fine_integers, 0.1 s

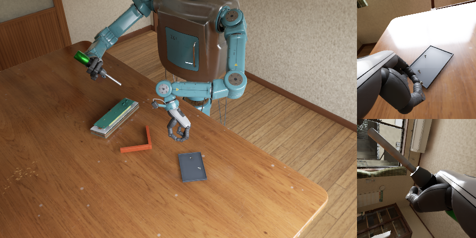R 679 -42 310, 89 43 -18, -15 64 75, 0, tips 35 64 103, 20 38 67, 5 37 67. L 547 282 63, 42 2 -90, 32 -94 13, 0, tips 18 -39 106, 19 -52 108, 7 -45 63. Base. Camera 1345 928 1044, -60 -48 -64, -62 79 -1
67886,-4248,31047,3904,18124,9481,0,3509,6390,10274,2016,3784,6744,545,3745,6670,54729,28178,6349,29627,5406,6668,0,1757,-3889,10568,1913,-5150,10763,691,-4500,6266,0,0,0

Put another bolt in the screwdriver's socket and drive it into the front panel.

67855,-4231,31072,3918,18180,9451,0,3447,6520,10192,2142,4680,5737,573,4533,5846,54477,25889,7496,29274,3143,7354,0,1783,-4284,10371,1946,-4778,10554,692,-4503,6257,2,1,0
